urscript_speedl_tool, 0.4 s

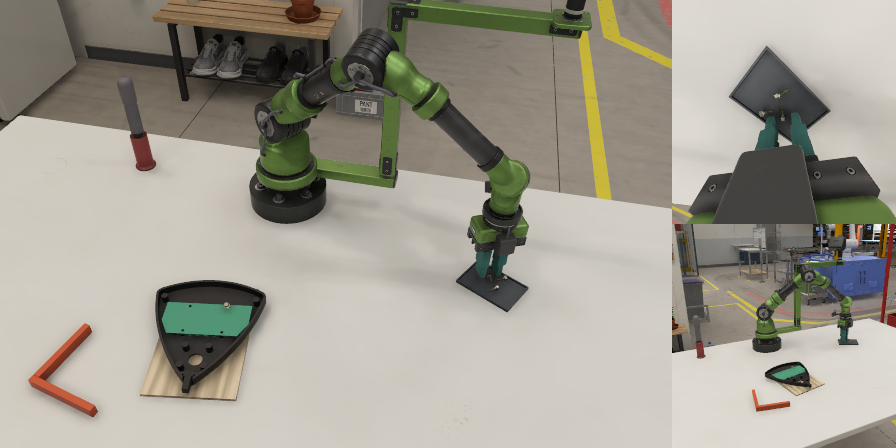R 296 855 825, 0 100 0, -98 0 -20, 22. Camera 878, 0 67 74, 100 0 0

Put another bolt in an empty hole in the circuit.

speedl(in_tool([-0.001, -0.001, 0.008, 0.00, 0.00, 0.00]), a=5)
rq_move(205)
